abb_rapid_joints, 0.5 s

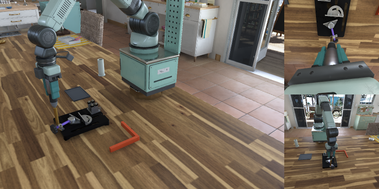R joints -10 44 4 92 -4 43 3, 525 85 187, 2 0 -100, -22 98 0, 34. Camera 705 935 613, -51 -71 -47, -81 58 1
MoveAbsJ [-9.7,44.2,3.9,91.8,-4.0,43.3,2.8], vmax, fine, tool0;
g_MoveTo 34.0;

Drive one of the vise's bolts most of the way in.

MoveAbsJ [-9.6,44.7,4.0,91.8,-3.9,43.3,2.7], vmax, fine, tool0;
g_MoveTo 0.0;
